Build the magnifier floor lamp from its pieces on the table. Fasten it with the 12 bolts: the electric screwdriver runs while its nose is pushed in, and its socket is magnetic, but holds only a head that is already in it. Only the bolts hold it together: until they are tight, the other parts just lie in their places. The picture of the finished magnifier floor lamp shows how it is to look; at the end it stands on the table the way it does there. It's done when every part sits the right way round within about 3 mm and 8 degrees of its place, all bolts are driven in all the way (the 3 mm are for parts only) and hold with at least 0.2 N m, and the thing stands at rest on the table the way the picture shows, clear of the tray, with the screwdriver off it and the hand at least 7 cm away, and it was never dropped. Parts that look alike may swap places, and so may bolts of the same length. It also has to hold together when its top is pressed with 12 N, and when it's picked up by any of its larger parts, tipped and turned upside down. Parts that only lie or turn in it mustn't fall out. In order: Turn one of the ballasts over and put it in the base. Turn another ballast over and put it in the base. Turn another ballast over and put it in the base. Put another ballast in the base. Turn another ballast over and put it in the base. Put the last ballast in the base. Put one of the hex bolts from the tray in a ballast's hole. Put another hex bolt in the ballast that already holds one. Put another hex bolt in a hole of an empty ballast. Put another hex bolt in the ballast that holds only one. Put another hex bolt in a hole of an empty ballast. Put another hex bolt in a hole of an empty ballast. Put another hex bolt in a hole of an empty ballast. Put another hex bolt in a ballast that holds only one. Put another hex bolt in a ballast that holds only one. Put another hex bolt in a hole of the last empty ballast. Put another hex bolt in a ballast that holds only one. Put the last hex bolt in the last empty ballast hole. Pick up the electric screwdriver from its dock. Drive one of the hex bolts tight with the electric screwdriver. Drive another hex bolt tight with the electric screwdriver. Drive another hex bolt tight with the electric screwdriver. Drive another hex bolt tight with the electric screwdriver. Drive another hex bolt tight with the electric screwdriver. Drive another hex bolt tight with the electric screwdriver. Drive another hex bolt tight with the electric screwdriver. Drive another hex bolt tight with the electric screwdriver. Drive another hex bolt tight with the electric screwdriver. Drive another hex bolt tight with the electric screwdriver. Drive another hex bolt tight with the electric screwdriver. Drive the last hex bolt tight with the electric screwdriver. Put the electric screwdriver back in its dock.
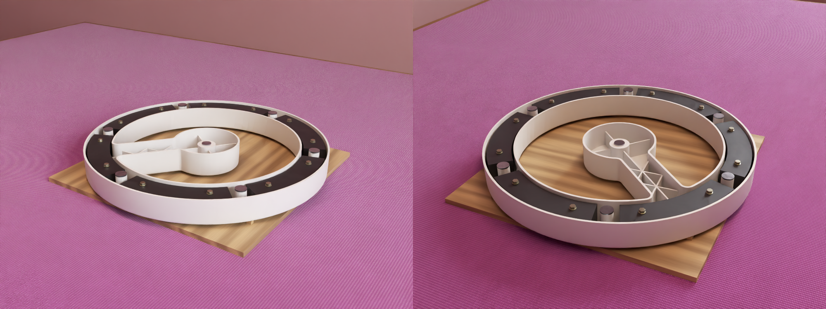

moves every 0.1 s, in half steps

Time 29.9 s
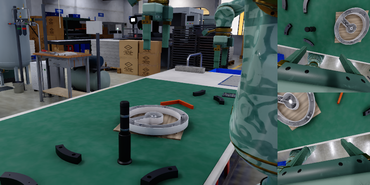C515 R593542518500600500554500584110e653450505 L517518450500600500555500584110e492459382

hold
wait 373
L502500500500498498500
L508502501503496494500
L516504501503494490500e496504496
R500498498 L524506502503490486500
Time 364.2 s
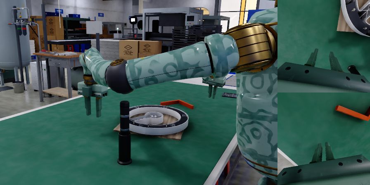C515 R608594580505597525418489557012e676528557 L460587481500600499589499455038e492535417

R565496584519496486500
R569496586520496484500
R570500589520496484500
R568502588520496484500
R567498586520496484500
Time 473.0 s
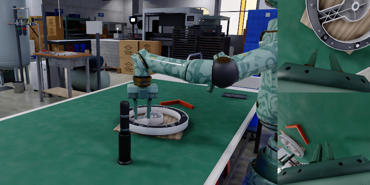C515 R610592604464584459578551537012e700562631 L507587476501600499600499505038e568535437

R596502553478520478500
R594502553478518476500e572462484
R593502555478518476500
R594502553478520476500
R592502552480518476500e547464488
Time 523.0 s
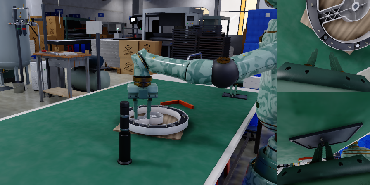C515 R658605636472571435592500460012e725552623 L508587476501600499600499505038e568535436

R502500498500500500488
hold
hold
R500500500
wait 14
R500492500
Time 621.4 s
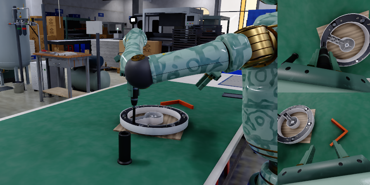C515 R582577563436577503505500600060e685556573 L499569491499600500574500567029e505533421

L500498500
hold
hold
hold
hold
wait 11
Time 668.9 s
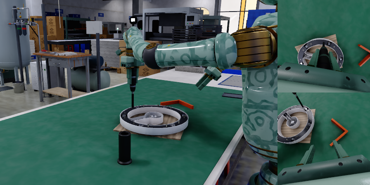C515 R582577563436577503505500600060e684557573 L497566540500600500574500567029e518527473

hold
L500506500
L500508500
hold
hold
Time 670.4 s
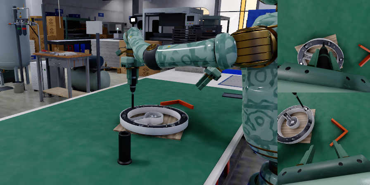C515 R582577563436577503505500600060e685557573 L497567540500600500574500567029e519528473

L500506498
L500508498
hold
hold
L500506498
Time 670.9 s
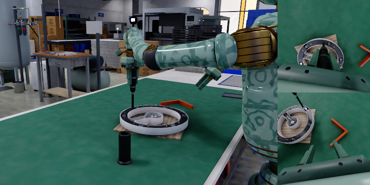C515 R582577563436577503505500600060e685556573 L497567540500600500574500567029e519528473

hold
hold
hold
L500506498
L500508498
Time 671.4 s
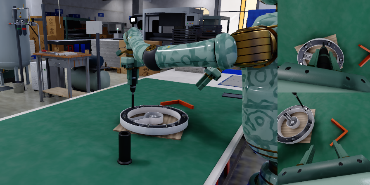C515 R582577563436577503505500600060e685556573 L497567540500600500574500567029e519528472

hold
hold
hold
hold
L500508498
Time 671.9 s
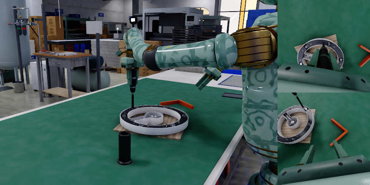C515 R582577563436577503505500600060e685556573 L497568540500600500574500567029e519529472

hold
L498506498
L498506498
hold
hold
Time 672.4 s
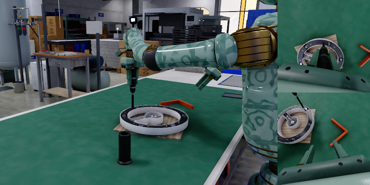C515 R582577563436577503505500600060e685556573 L497568540500600500574500567029e519529472

hold
hold
hold
L500508498
hold
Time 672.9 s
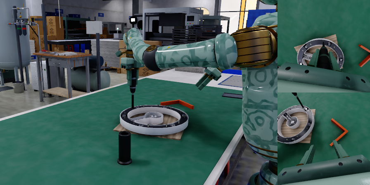C515 R582577563436577503505500600060e685556573 L497568540500600500574500567029e519529472

hold
hold
hold
L498508500
hold
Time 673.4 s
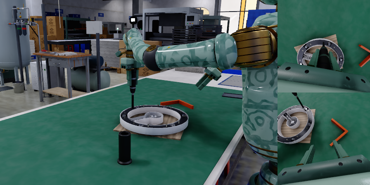C515 R582577563436577503505500600060e685556573 L497568540500600500574500567029e519529473

hold
L500506498
L500508498
hold
hold
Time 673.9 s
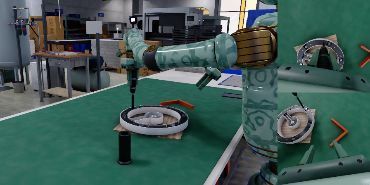C515 R582577563436577503505500600060e685556573 L497569540500600500574500567029e519529472

hold
hold
L500508498
hold
hold
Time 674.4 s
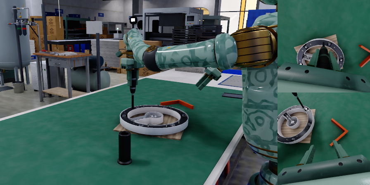C515 R582577563436577503505500600060e685556573 L497569540500600500574500567029e519529472

hold
hold
hold
hold
L498502498
L500494498
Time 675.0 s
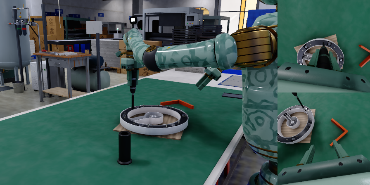C515 R582577563436577503505500600060e685557573 L497568540500600500574500567029e519529472

L500482498
L500466498
L511454507
L538460523
L553474535
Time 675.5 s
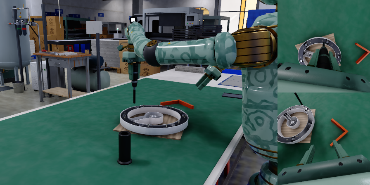C515 R582577563436577503505500600060e685556573 L500561542500600500574500567029e520524475

L551486535
L542494528
L528496519
L515496509
L506496503
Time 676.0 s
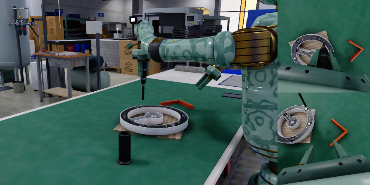C515 R582577563436577503505500600060e684556573 L510559549500600500574500567029e524522480

hold
hold
hold
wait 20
L502500500
L504510498
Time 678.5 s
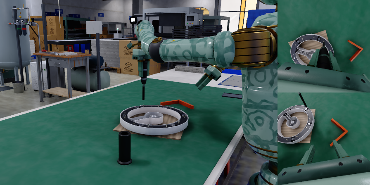C515 R582577563436577503505500600060e685556573 L510559549500600500574500567029e524522480

L504518496
L504524496
L506524497
L502514498
L500506500
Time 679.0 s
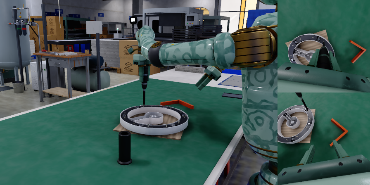C515 R582577563436577503505500600060e685557573 L511565549500600500575500567029e524526479

L502504500
L500504498
L500502498
L500504498
L500504500
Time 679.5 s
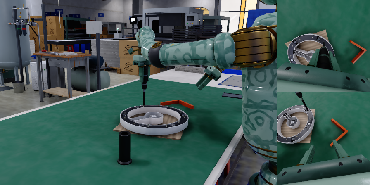C515 R582577563436577503505500600060e685556573 L511566549500600500575500567029e524527479

L500506500
hold
hold
hold
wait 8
L500506500
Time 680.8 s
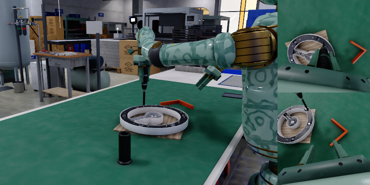C515 R582577563436577503505500600060e685557573 L511566549500600500574500567029e524527479

hold
L502506498
L502508498
L500508498
hold
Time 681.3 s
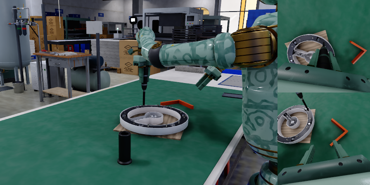C515 R582577563436577503505500600060e685556573 L511566549499600501574500567029e524527479

hold
hold
hold
hold
hold
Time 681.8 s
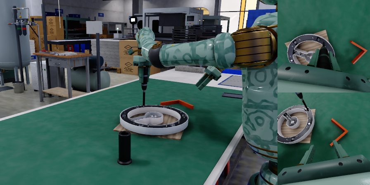C515 R582577563436577503505500600060e685556573 L511567549500600500574500567029e524527479

hold
hold
hold
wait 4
L502506498
hold
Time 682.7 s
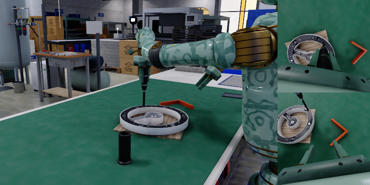C515 R582577563436577503505500600060e685556573 L511567549499600500574500567029e524527479

hold
L500506500
hold
hold
hold
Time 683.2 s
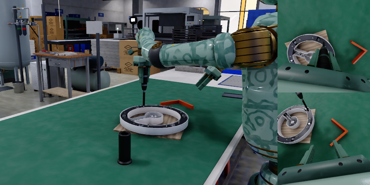C515 R582577563436577503505500600060e685556573 L511567549500600500574500567029e524527479

hold
hold
L500506498
hold
hold
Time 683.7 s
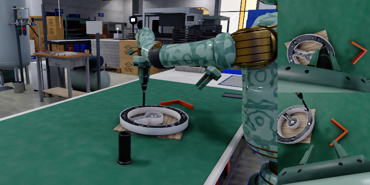C515 R582577563436577503505500600060e685556573 L511567549500600500574500567029e524528479

L500506500
hold
L502506498
L502508498
L500508500
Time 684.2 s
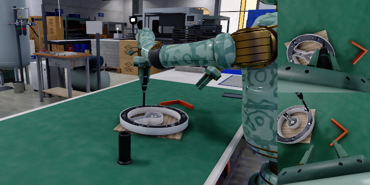C515 R582577563436577503505500600060e685556573 L511568549500600500574500567029e524528479

hold
hold
hold
hold
hold
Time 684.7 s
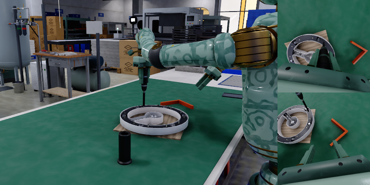C515 R582577563436577503505500600060e685556573 L511568549500600500574500567029e524528479

L500506500
hold
hold
hold
hold
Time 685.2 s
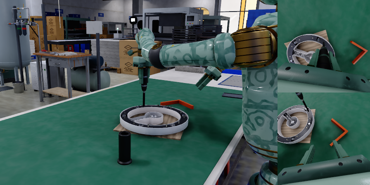C515 R582577563436577503505500600060e685556573 L511568549500600500574500567029e524528479

L500506498
hold
hold
L500506500
hold
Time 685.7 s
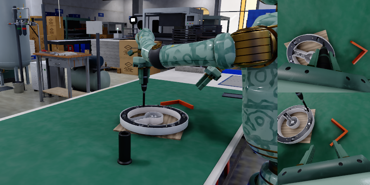C515 R582577563436577503505500600060e685556573 L511568549500600500574500567029e524528479

L502506498
hold
L502508498
hold
hold
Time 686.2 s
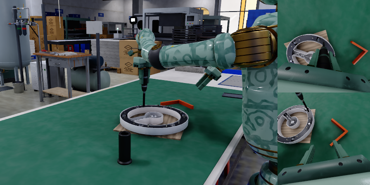C515 R582577563436577503505500600060e685556573 L511568549499600500574500567029e524528479

L500506500
hold
L500506500
hold
hold
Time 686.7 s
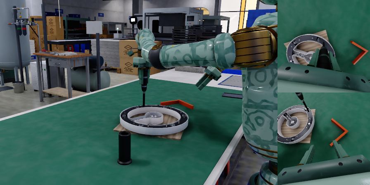C515 R582577563436577503505500600060e685556573 L511568549500600500574500567029e524528479

hold
hold
hold
L500508498
hold
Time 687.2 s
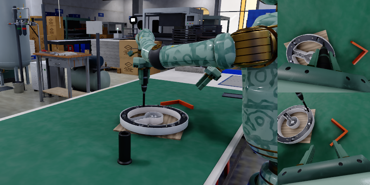C515 R582577563436577503505500600060e685556573 L511569549500600500574500567029e524528479

L500508500
hold
L502508498
hold
hold
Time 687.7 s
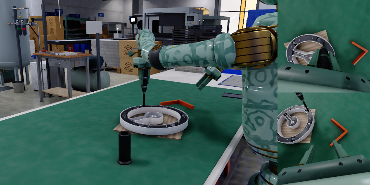C515 R582577563436577503505500600060e685556573 L511569549500600500574500567029e524529479

L500508500
hold
hold
hold
hold
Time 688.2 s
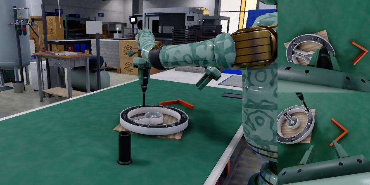C515 R582577563436577503505500600060e685556573 L511569549500600500574500567029e524529479

hold
hold
hold
hold
hold
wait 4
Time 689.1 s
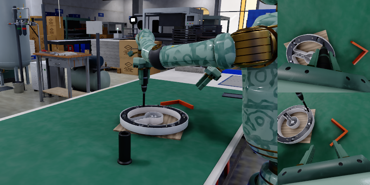C515 R582577563436577503505500600060e685556573 L511569549500600500574500567029e524529479

hold
hold
hold
hold
hold
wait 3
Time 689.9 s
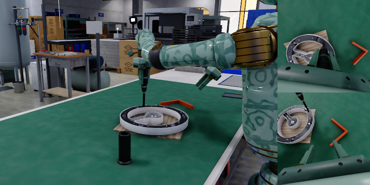C515 R582577563436577503505500600060e685556573 L511569549500600500574500567029e524529479

hold
hold
hold
hold
hold
